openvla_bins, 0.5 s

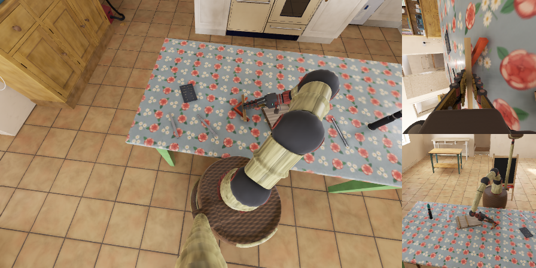R 298 -177 1013, -88 16 45, 47 37 80, 14. Base. Camera 1659, 0 -40 -91

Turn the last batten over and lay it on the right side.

128 129 131 128 128 128 0 128 128 128
